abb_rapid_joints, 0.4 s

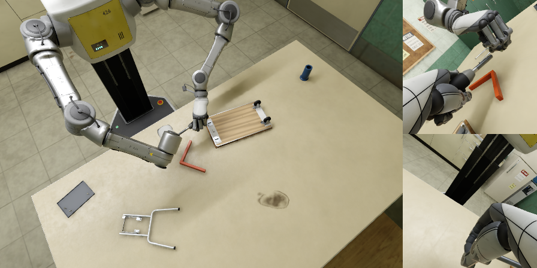R joints 76 21 -94 49 -54 87 43, 574 -10 841, 1 6 -100, -99 17 0, 0, tips 19 45 122, 20 56 123, 7 47 74, -11 44 66. L joints 45 62 -86 112 -17 -30 82, 590 167 833, 33 -9 -94, -71 63 -31, 0, tips 25 -82 120, 25 -82 98, 6 -50 85, -12 -38 75. Torso joints 748. Base. Camera 1122 -135 1894, -41 23 -88, 57 82 -5
T_ROB_R: MoveAbsJ [75.7,20.9,-94.4,49.2,-54.0,87.2,43.4], vmax, fine, tool0;
T_ROB_R: g_MoveTo 0.0;
T_ROB_R: Set_thumb [18.7,44.6,122.4];
T_ROB_R: Set_index [19.6,56.5,123.5];
T_ROB_R: Set_middle [7.2,46.9,74.0];
T_ROB_R: Set_ring [-11.0,44.4,66.1];
T_ROB_L: MoveAbsJ [45.0,62.3,-86.1,111.9,-16.5,-30.0,81.6], vmax, fine, tool0;
T_ROB_L: g_MoveTo 0.0;
T_ROB_L: Set_thumb [25.0,-82.2,120.4];
T_ROB_L: Set_index [25.4,-82.0,98.3];
T_ROB_L: Set_middle [5.7,-50.3,85.2];
T_ROB_L: Set_ring [-12.0,-37.9,75.2];
Set_torso [748.0];
Set_base [0.0,0.0,0.0];

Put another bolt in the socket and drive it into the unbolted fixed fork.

T_ROB_R: MoveAbsJ [76.2,20.5,-94.0,49.2,-53.8,87.2,44.0], vmax, fine, tool0;
T_ROB_R: Set_thumb [17.7,47.6,121.5];
T_ROB_R: Set_index [19.9,55.7,122.2];
T_ROB_R: Set_middle [7.1,46.9,73.9];
T_ROB_R: Set_ring [-10.9,44.4,66.0];
T_ROB_L: MoveAbsJ [44.4,58.8,-85.8,111.1,-16.7,-32.1,81.1], vmax, fine, tool0;
T_ROB_L: Set_thumb [28.6,-95.4,109.7];
T_ROB_L: Set_index [24.9,-77.3,97.3];
T_ROB_L: Set_middle [5.7,-49.8,81.4];
T_ROB_L: Set_ring [-12.2,-40.5,70.0];
Set_base [0.0,-0.1,0.0];
